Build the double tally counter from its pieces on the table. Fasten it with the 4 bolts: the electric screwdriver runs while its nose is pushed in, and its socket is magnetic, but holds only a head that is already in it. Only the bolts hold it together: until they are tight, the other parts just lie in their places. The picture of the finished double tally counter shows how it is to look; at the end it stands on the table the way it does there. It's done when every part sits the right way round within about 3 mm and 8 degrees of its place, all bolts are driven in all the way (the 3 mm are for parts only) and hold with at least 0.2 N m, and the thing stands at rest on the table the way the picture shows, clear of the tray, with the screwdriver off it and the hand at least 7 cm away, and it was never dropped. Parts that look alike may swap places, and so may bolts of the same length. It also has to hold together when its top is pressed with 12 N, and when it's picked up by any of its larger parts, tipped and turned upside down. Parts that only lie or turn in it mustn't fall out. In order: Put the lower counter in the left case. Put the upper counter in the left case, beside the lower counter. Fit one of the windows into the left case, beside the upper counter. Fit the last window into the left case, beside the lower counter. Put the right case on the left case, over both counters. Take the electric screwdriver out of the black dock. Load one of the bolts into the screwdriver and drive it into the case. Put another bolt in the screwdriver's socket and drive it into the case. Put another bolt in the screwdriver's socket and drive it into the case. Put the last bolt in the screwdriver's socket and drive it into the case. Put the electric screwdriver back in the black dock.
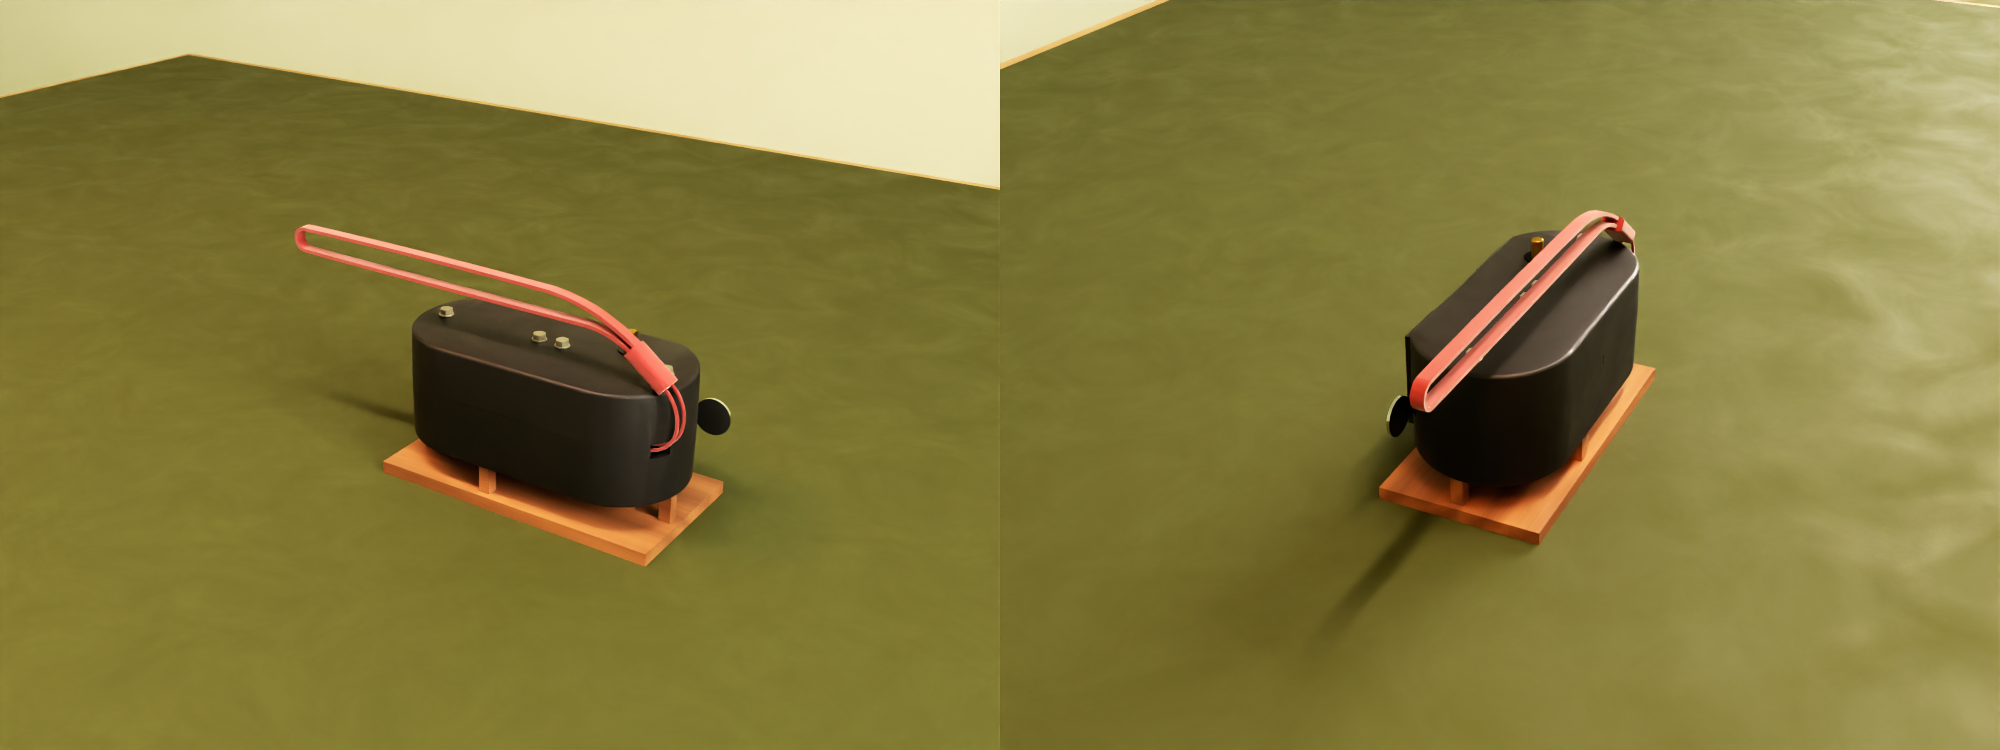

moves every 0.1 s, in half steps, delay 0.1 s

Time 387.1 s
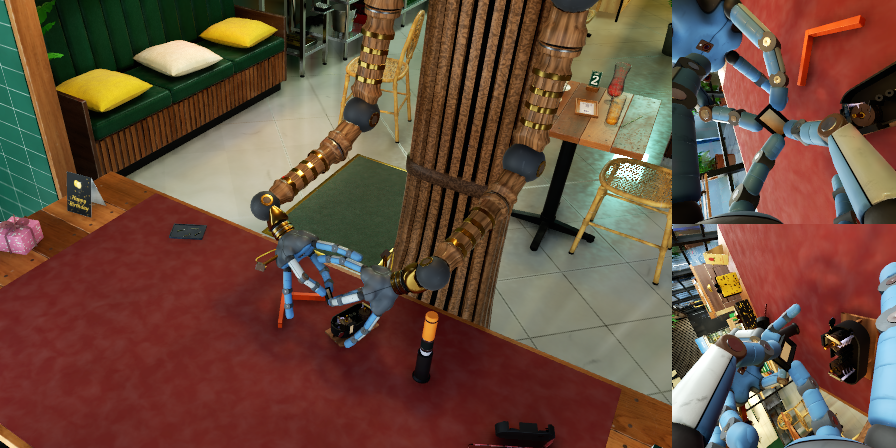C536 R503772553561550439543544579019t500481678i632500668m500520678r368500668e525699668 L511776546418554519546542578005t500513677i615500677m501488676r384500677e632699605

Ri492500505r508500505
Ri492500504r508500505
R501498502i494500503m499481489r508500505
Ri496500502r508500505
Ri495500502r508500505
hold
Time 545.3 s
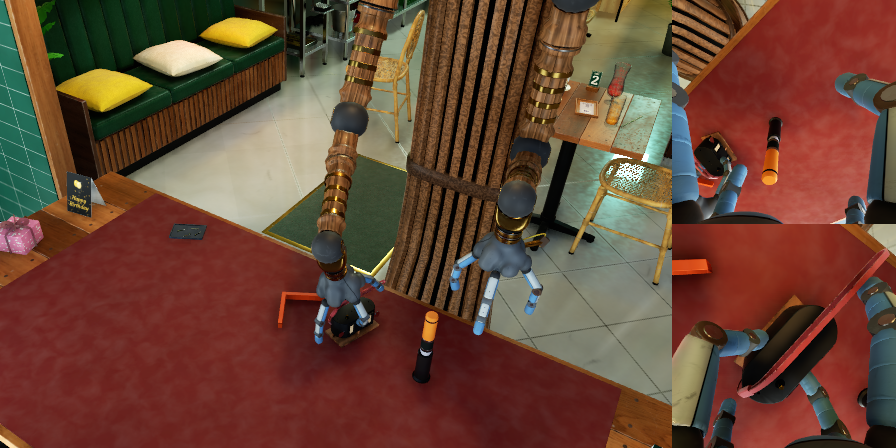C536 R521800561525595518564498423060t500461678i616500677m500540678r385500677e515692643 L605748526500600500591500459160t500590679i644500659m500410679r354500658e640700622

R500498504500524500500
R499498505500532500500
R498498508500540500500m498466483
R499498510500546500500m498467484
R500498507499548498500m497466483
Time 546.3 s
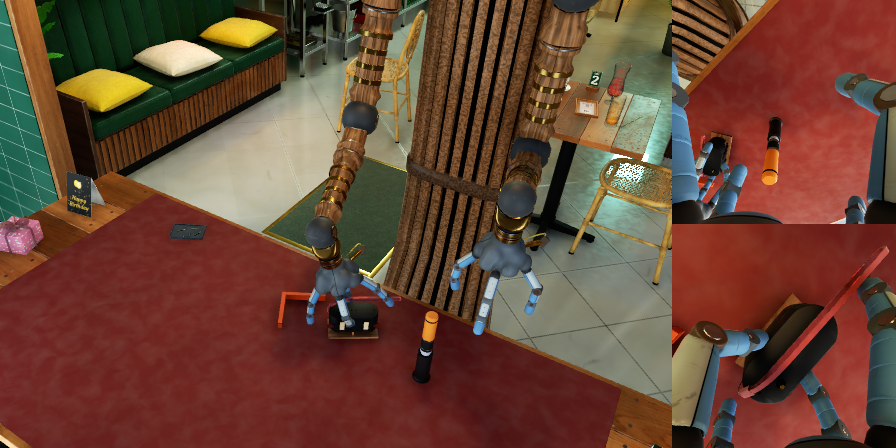C536 R521800562531595498499498400060t500461678i616500677m501541678r385500677e524697659 L605748527500600500591500459160t500590679i644500659m500410679r354500658e640700622

R505498509498546501500
R505498509500546500500
R505500509500548500500
R502500508500548500500
R504500507500548500500
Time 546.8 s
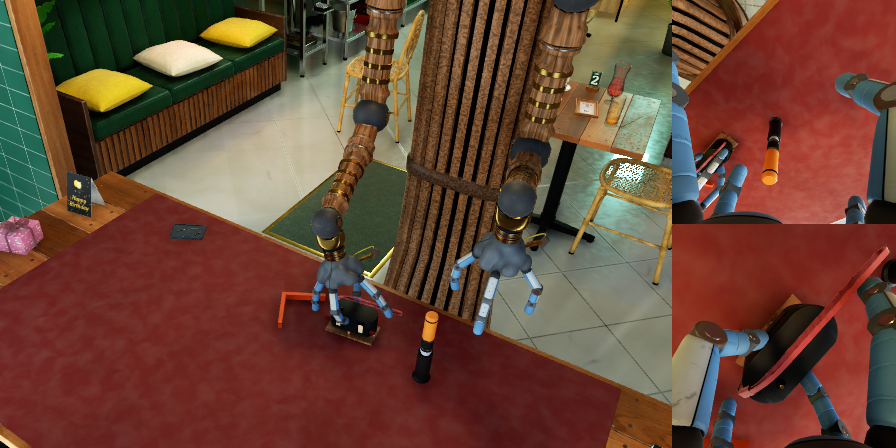C536 R521800564527595485455498411060t500461678i616500677m501541678r385500677e533699669 L605748527500600500591500459160t500590679i644500659m500410679r354500658e640700622

R506500506500548500500
R506500506498546501500
R506498506498546501500m497467484
R506500503500548500500
R505500501500548500500m498466483
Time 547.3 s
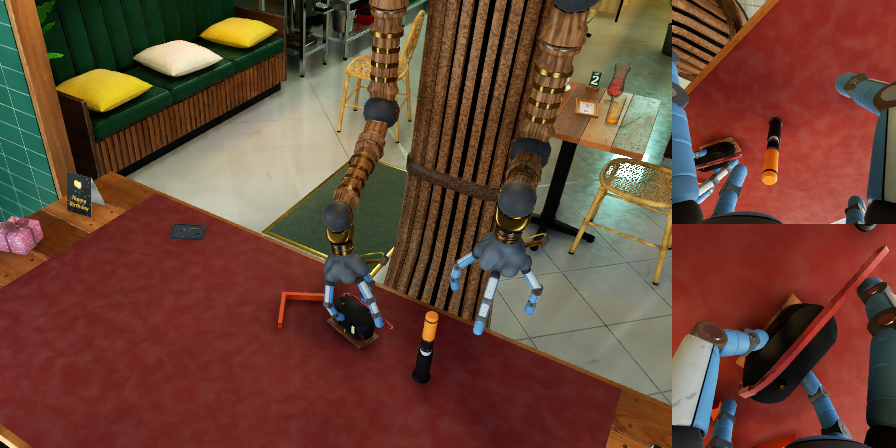C536 R522800565518595475420499440060t500461678i616500677m501541678r385500677e541700677 L605748526500600500591500459160t500590679i644500659m500410679r354500658e640700622

R507500505500548500500
R505500504500548500500
R505498501500546500500
R506498503501546502500
R506498503499548503500e521498504
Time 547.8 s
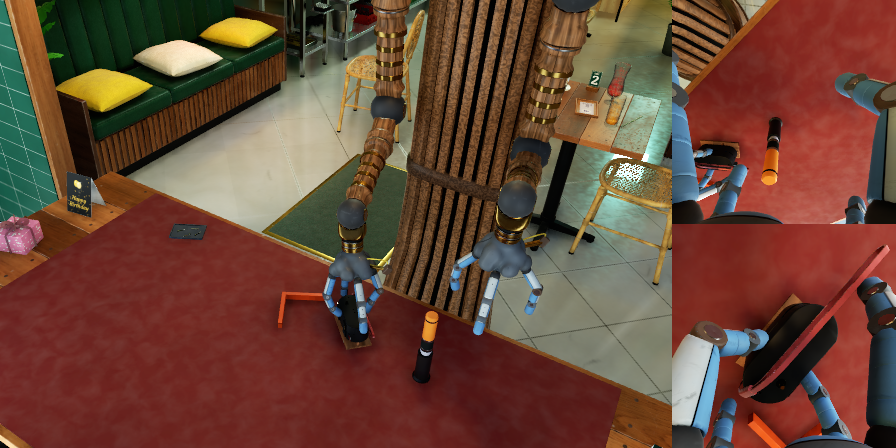C536 R523800564505595470402499482060t500461678i616500677m501541678r385500677e546700681 L605748526500600500591500459160t500590679i644500659m500410679r354500658e640700622

R508498502498548501500m497467484
R507498500499546498500
R504498500500542500500m497466483
R502500499500534500500
R502500499498526501500
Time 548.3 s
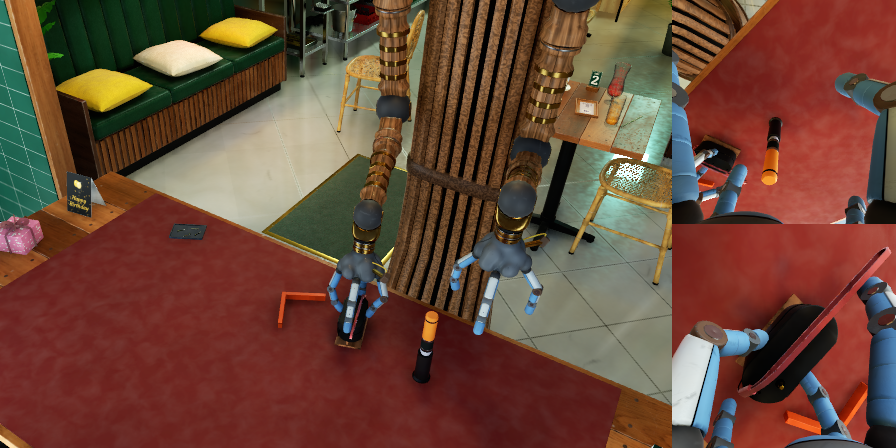C536 R525800564491595471403499525056t500463677i616500677m500538677r385500677e549699681 L605748526500600500591500459160t500590679i644500659m500410679r354500658e640700622

R503500501498516501500t500522490m499469484
R504502502500508500500
hold
Rm498468484
hold
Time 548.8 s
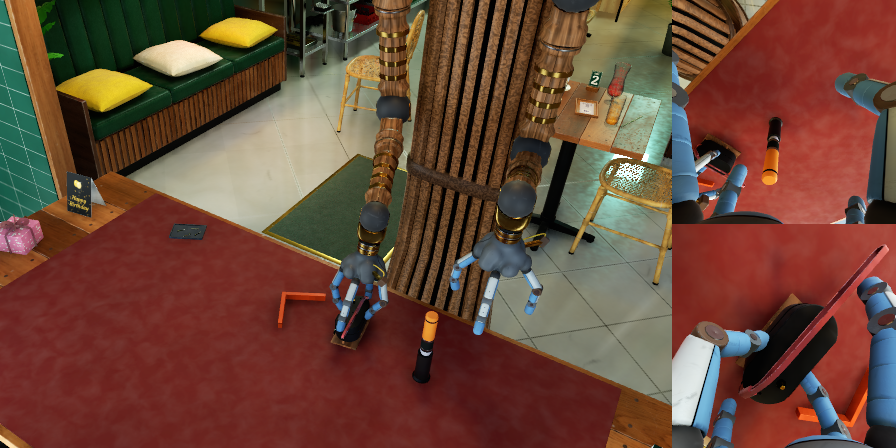C536 R525800564487595473408499538056t500463677i616500677m500539677r385500677e549699681 L605748526500600500591500459160t500590679i644500659m500410679r354500658e640700622

hold
hold
hold
hold
hold
hold
Rm497468484
hold
hold
hold
hold
hold
hold
hold
hold
hold
hold
hold
hold
hold
hold
hold
hold
hold
hold
hold
hold
hold
hold
hold
hold
hold
hold
hold
hold
Rm496468484
hold
hold
Rm497468484
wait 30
Rm496468484
hold
hold
hold
R501500502
R503498501
Rm497468484
Rm499468484
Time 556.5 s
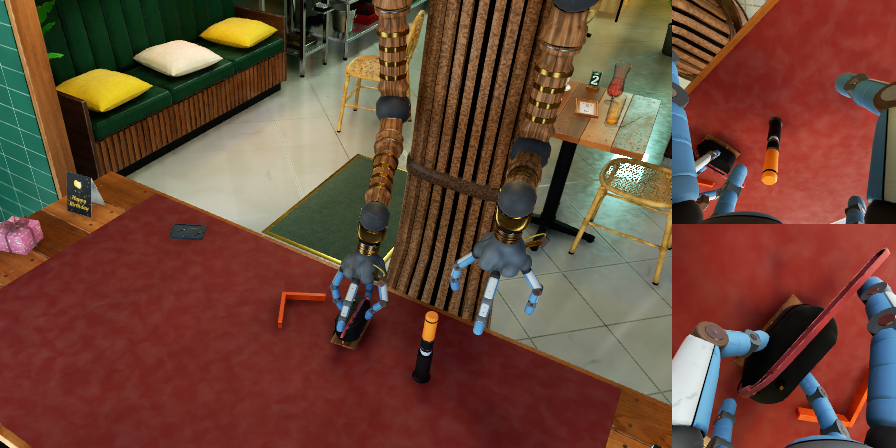C536 R525800564487595473408499538056t500463677i616500677m498539677r385500677e549699681 L605748526500600500591500459160t500590679i644500659m500410679r354500658e640700622

R499500503m500468484
hold
Rm501469485
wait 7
Rm501469485
hold
hold
hold
Rm502469485
hold
hold
hold
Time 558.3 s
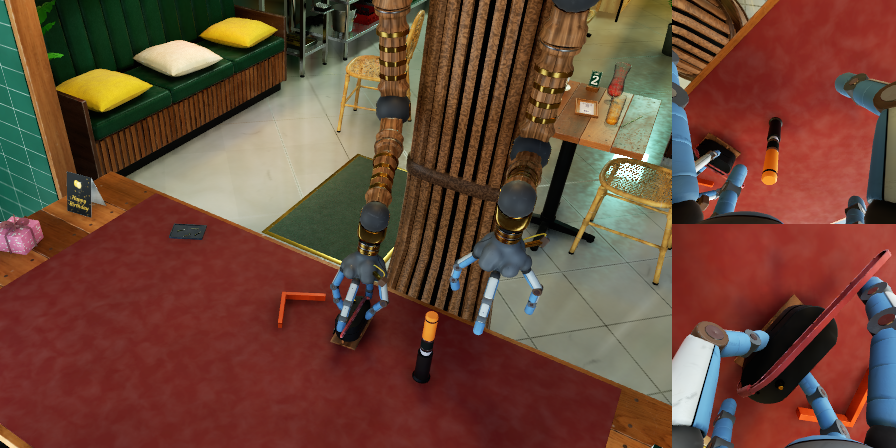C536 R525800564487595473408499538056t500463678i616500677m499539677r385500677e549699681 L605748526500600500591500459160t500590679i644500659m500410679r354500658e640700622

hold
hold
hold
hold
hold
hold
Rm502469485
hold
hold
hold
hold
hold
hold
hold
Rm502469485
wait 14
Rm503469485
hold
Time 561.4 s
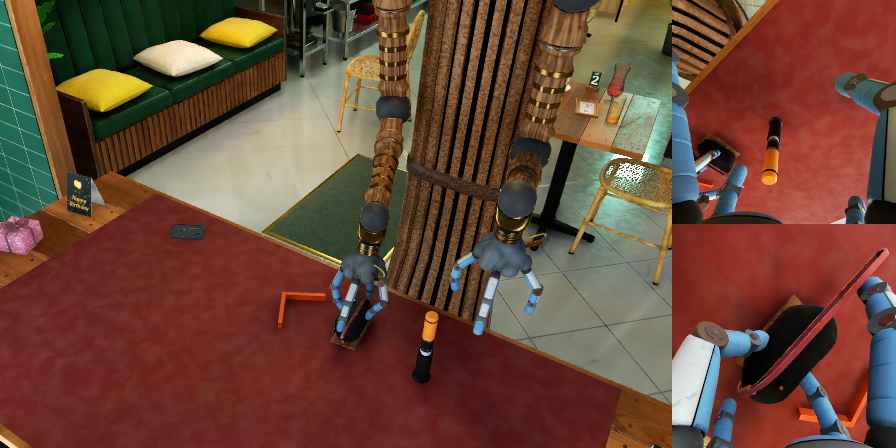C536 R525800564487595473408499538056t500463678i616500677m499539677r385500677e549699681 L605748526500600500591500459160t500590679i644500659m500410679r354500658e640700622

hold
hold
Rt500516493m501477490
Rt500505498m500493498
Rt500499500m500501500
Rt500499500m500501500
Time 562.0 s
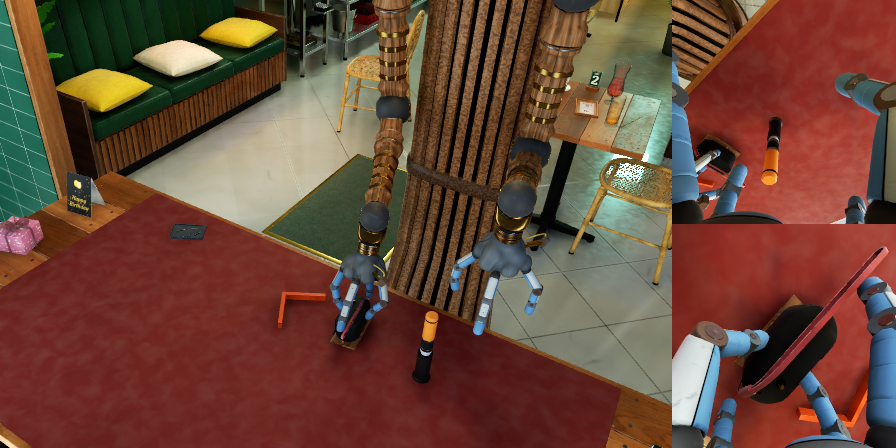C536 R525800564487595473408499538058t500462678i616500677m500540678r385500677e549699681 L605748526500600500591500459160t500590679i644500659m500410679r354500658e640700622

Rt500498500m500501500
Rt500498500m500501500
Rt500493500i507500497m500506500r493500497
Rt500490500i517500491m501510500r482500490
Rt500492501i521500487m500508501r480500488
Ri519500487r481500488
R501496502i513500490r487500491
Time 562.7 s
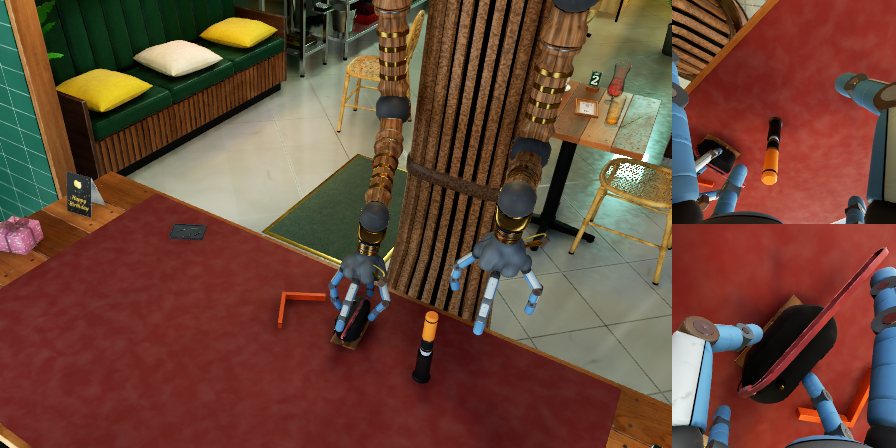C536 R525800564487595473408499538079t500451678i630500670m500549678r370500669e549699681 L605748526500600500591500459160t500590679i644500659m500410679r354500658e640700622

R501490502t500499500i509500493r491500493
R499480503r496500496
R500466504i503500497r497500497
R502452503r496500496
R503442501i501500499r497500497
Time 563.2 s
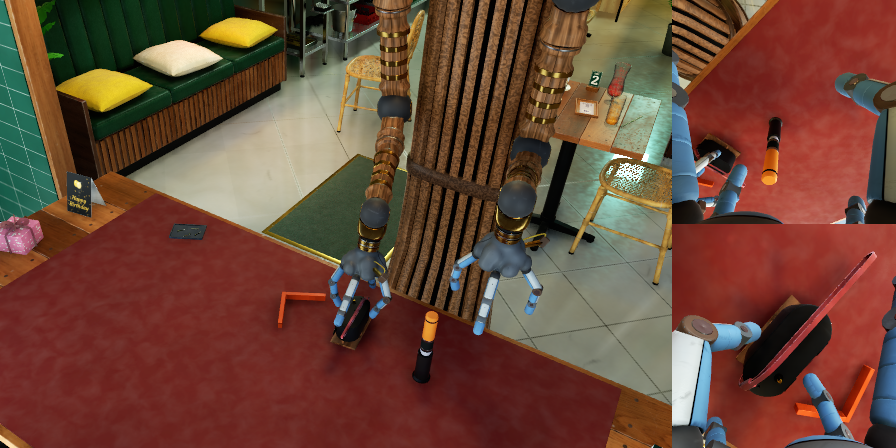C536 R525796564487595473408499538082t500449679i645500658m500551679r358500661e551699682 L605748526500600500591500459160t500590679i644500659m500410679r354500658e640700622

R502442499i504500496
R502456499r497500497
R500474500r497500497
R500488500r497500497
hold
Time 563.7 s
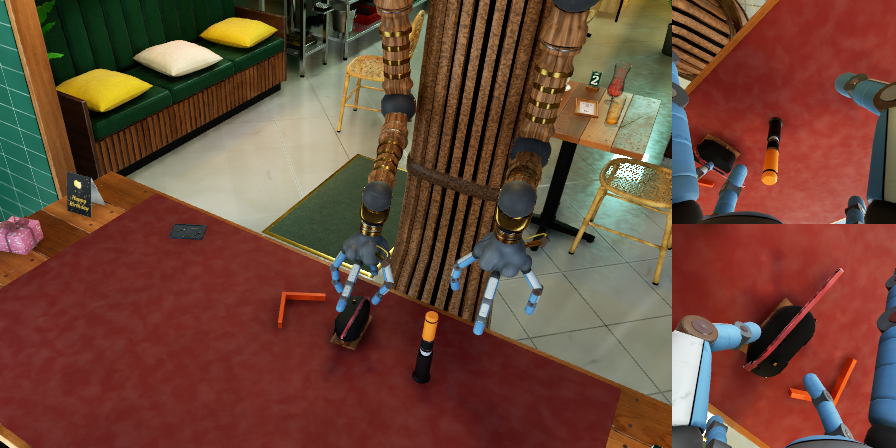C536 R526783564487595472408499538082t500449679i643500660m500551679r359500662e553699684 L605748526500600500591500459160t500590679i644500659m500410679r354500658e640700622

Ri505500496r497500497
R499498503r494500494
Ri503500497r493500494
hold
Ri499500501r496500497
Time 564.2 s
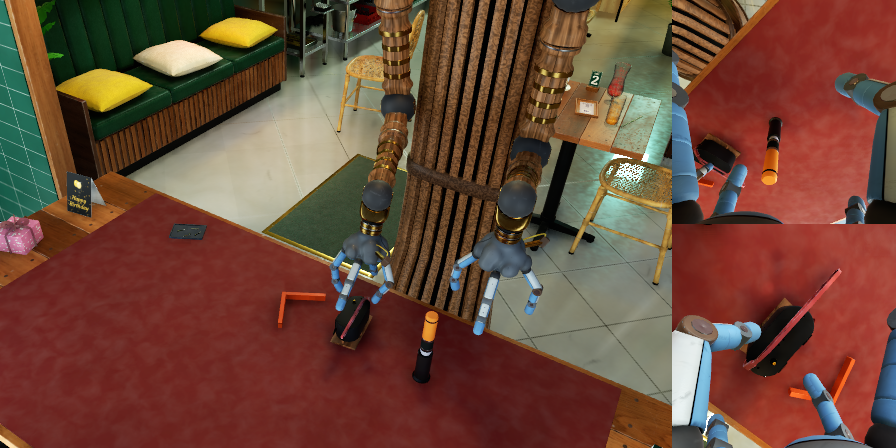C536 R526783563487595473408499538082t500449679i647500657m500551679r360500663e553699684 L605748526500600500591500459160t500590679i644500659m500410679r354500658e640700622

Rr497500497
hold
hold
hold
hold
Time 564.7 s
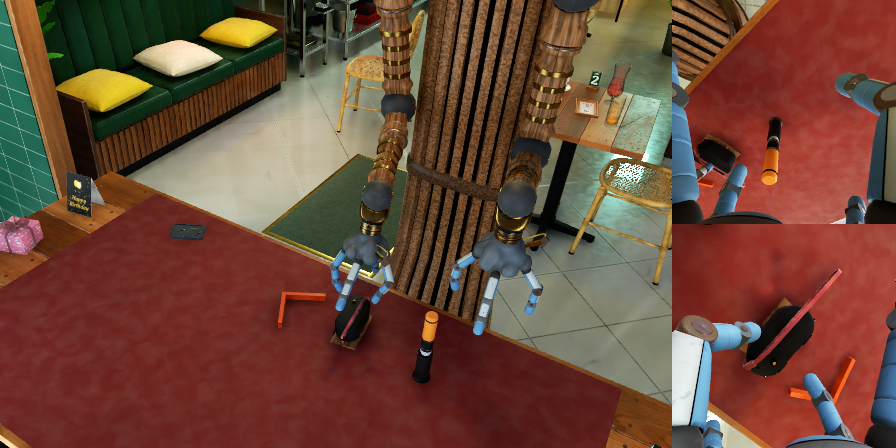C536 R526783563487595473408499538082t500449679i646500658m500551679r354500657e553699684 L605748526500600500591500459160t500590679i644500659m500410679r354500658e640700622

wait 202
Lt500502500i499500500m500498500r503500502
Lt500508501i490500508m500493501r512500510
Lt500512501i479500514m500486501r524500516
Lt500512500i473500514m500484499r530500517
Lt500512499i480500509m500488499r525500512
Li488500503
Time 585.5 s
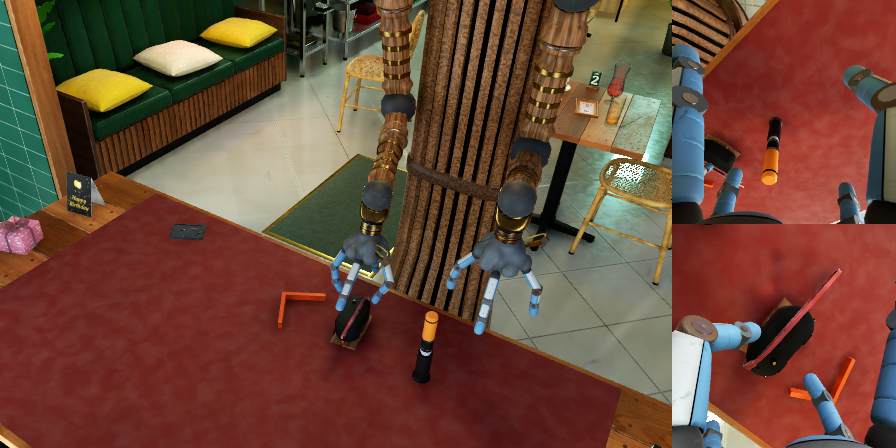C536 R526783563487595473408499538082t500449679i646500658m500551679r354500657e553699684 L605748526500600500591500459186t500602680i622500675m500396680r377500673e640700622

Lt500505499
Lt500501500
hold
hold
Rt500497501m500503501
Rt500483505m500517504
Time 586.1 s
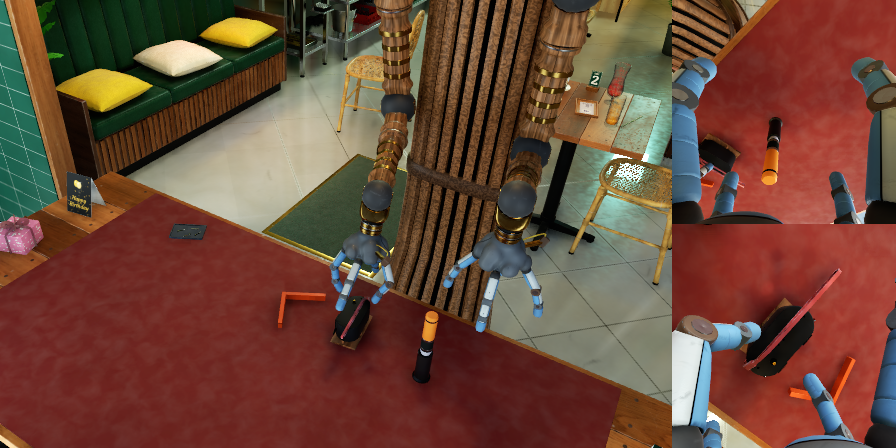C536 R526783563487595473408499538082t500449679i646500658m500551679r354500657e553699684 L605748526500600500591500459196t500610679i610500678m500390679r390500679e640700622

Rt500466505m500538504
Rt500455500m500550499
Rt500461495m500542495
Rt500476495m500524495
hold
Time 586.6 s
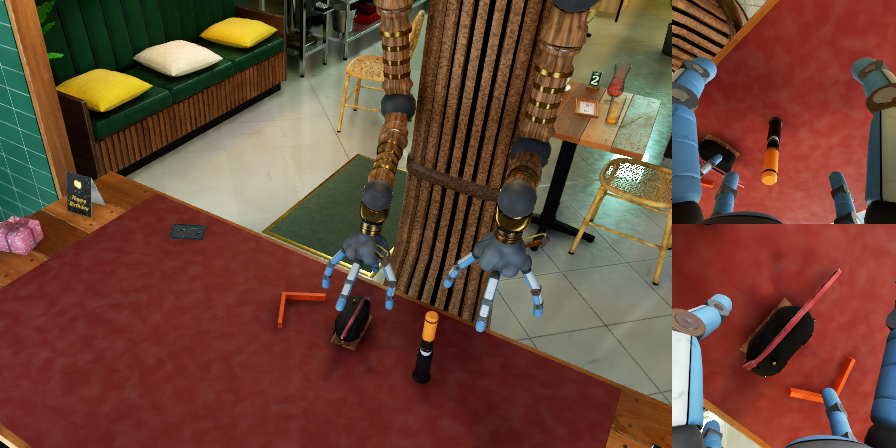C536 R526783563487595473408499538179t500401682i646500658m500600681r354500657e553699684 L605748526500600500591500459196t500610679i610500678m500390679r390500679e640700622

Rt500495499
hold
Rt500499500
hold
Rt500501500
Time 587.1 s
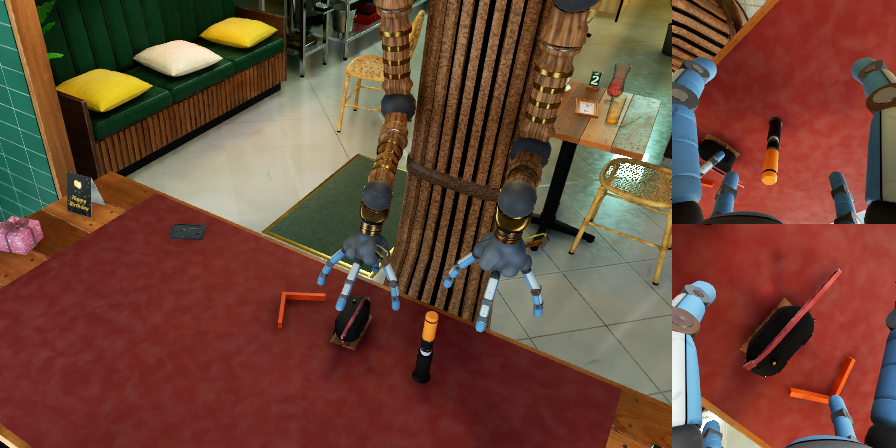C536 R526783563487595473408499538196t500390679i646500658m500609679r354500657e553699684 L605748526500600500591500459196t500610679i610500678m500390679r390500679e640700622

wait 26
R499496503t500506500m500495500 L501498502500498500500t500495500i494500500m500505500r506500500
R499488503t500511500m500490500 L502500499500496500500t500489500i488500500m500511500r511500500
R499484503t500512500m500488500 L502500496500494500500t500489500i487500500m500511500r512500500
R500482504t500509500m500489500 L503500494500490500500t500491500i488500500m500511500r512500500
R500486504t500506500m500489500 L502500492500486500500t500494500i488500500m500511500r512500500
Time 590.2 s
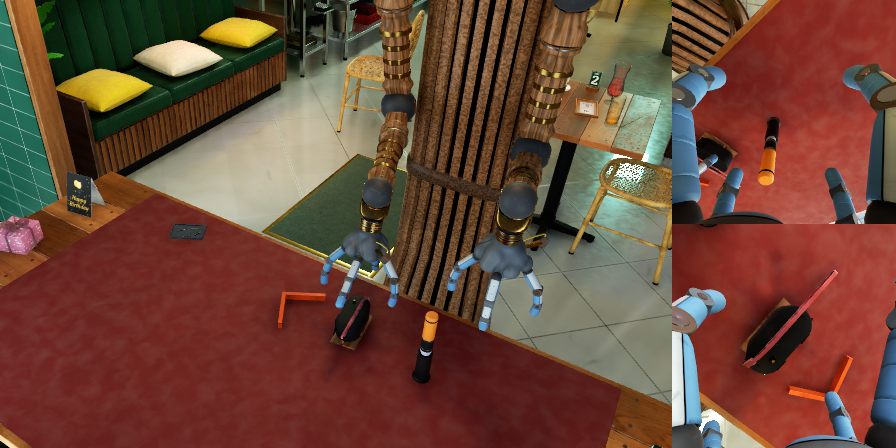C536 R525780564487595473408499538176t500403679i646500658m500598679r354500657e553699684 L605748526500600500593500462177t500598679i597500679m500402679r402500679e640700621

Rt500505500m500489500 L503498489500484500500t500495500i488500500m500511500r512500500
R501498502t500505500m500489500 L506498487500480500500t500495500i488500500m500511500r512500500
Rt500507500m500489500 L509500483500476500500t500493500i488500500m500511500r512500500
Rt500508500m500489500 L508500479498472501500t500492499i488500500m500511500r512500500
Rt500508500m500489500 L507498477498470501500t500491499i488500500m500511500r512500500
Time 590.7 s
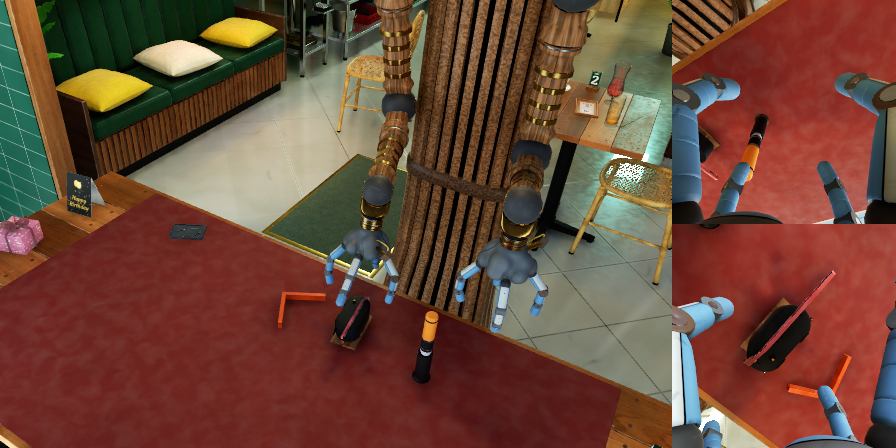C536 R526779564487595473408499538149t500412679i646500658m500581679r354500657e554698685 L607749521500600501598500481150t500588679i579500679m500419679r421500679e639700618

Rt500508500m500489500 L509500476500468500500t500491500i488500500m500511500r512500500
Rt500508500m500488500 L511500475499466498500t500491500i488500500m500512500r512500500
Rt500508500m500488500 L511500475499466498500t500490500i488500500m500512500r512500500
Rt500508500m500488500 L512502477500466500500t500490500i488500500m500512500r512500500
Rt500508500m500488500 L511502475498464501500t500489500i488500500m500512500r512500500
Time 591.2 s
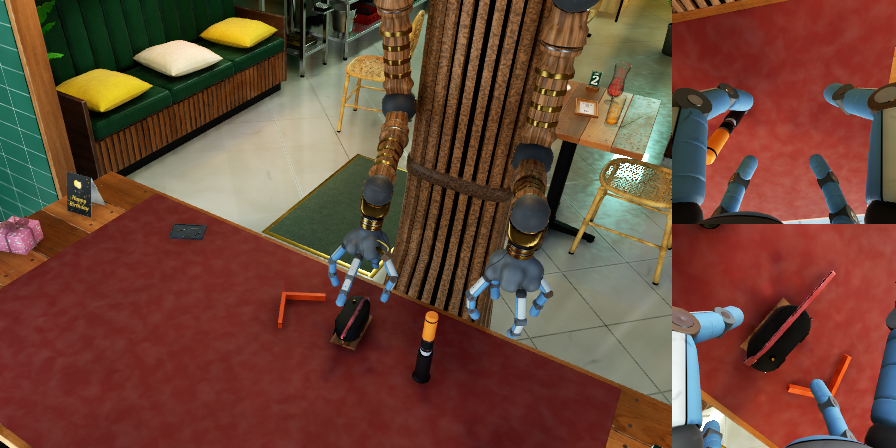C536 R526779564487595473408499538118t500425679i646500658m500563679r354500657e554698685 L610749514500600500599500513118t500573679i561500679m500436679r439500679e639700612

Rt500511500m500487500 L510500473498464501500t500488500i489500500m500512500r511500500
Rt500512500m500487499 L508502474500466500500t500488500i495500500m500511500r505500500
Rt500512500m500487494 L509502476500466500500t500488500i496500500m500506500r504500500
Rt500512500m500487489 L511500475500466500500t500488500m500504500
Rt500513500m500489487 L511500475500468500500t500495499i490500498m500509498r510500498
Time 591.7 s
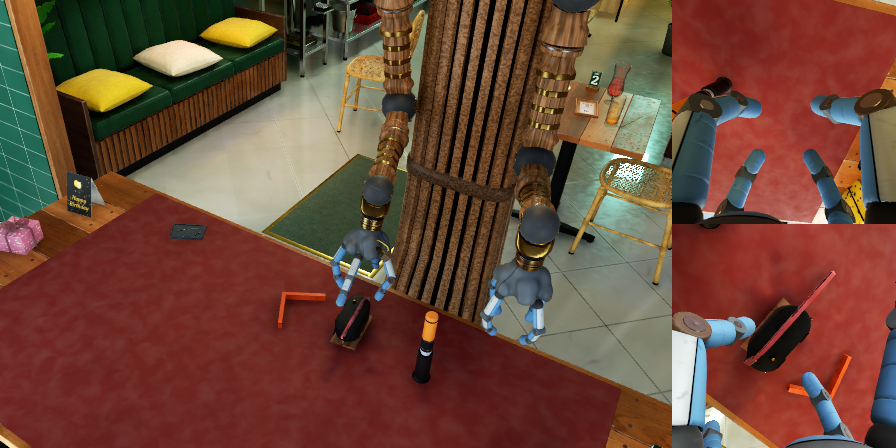C536 R526779564487595473408499538081t500443679i646500658m500543676r354500657e554698685 L613750506500600500589500546084t500554679i549500679m500451679r451500679e638699606

Rt500513496m500489490 L510502478498468501500t500488496i478500493m500523492r523500492
Rt500513490m500496494 L511500480497470499500t500480492i468500486m500532486r532500486
Rt500511487m500497497 L511500484499474498500t500500501i508500502m500492502r492500502
Rt500511488m500498499 L508500486500478500500
Rt500508496m500496499r501500501 L505498488500482500500
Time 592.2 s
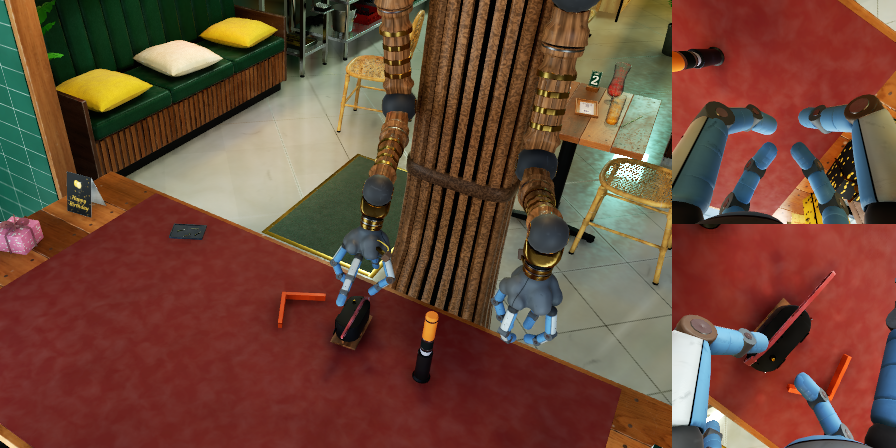C536 R526779564487595473408499538049t500463667i646500658m500532663r354500657e554698685 L616751499500600500572500569054t500541676i532500674m500467674r467500674e638698600

Rt500504502i497500503m500489495r505500504 L504498491500486500500
Rt500508498i493500506m500480488r507500506 L503498494498488501500
Rt500514491i493500506m500477484r508500506 L502498496498490501500
Rt500512489i492500506m500486490r508500506 L502498499
Rt500497501i506500495m500513511r494500495 L502498499499498498500
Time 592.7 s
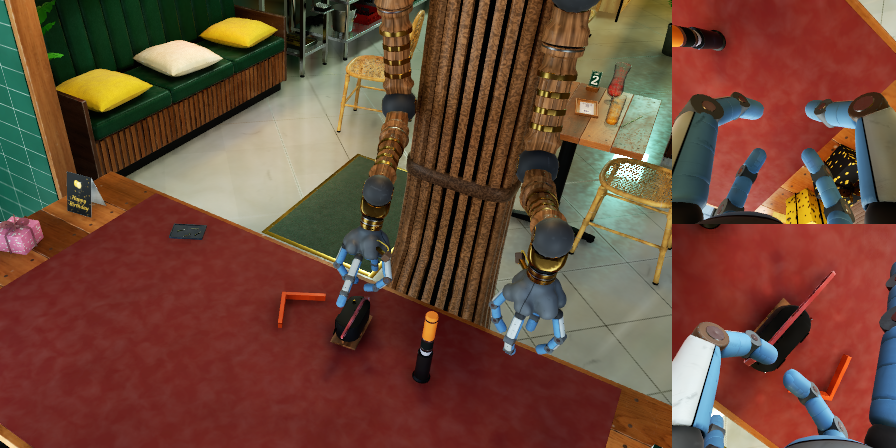C536 R526779564487595473408499538011t500479660i639500663m500510650r362500664e554698685 L617751497499600500563500577076t500548678i547500678m500453679r453500678e638698598

Rt500489505m500522515
hold
hold
hold
Rm500501500
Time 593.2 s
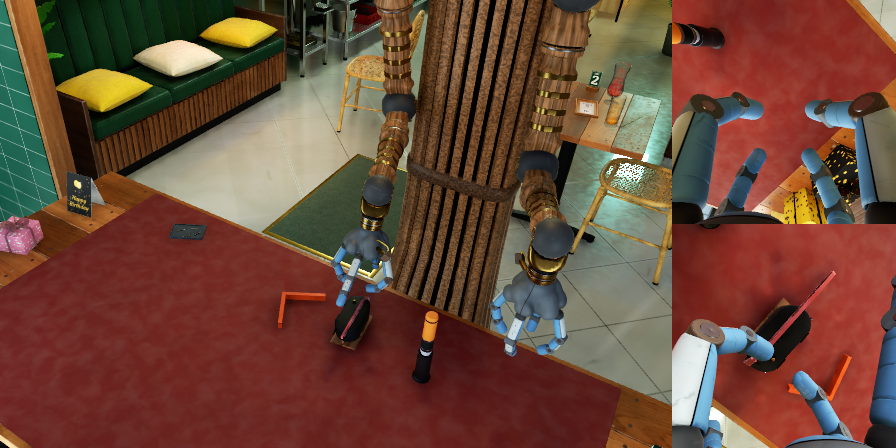C536 R526779564487595473408499538040t500470663i645500658m500529663r355500658e554698685 L617751496500600500563500578076t500548678i547500678m500453679r453500678e638698597

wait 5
B500496500
B500486500
L496496505 B501472500
B501459499
B501450499
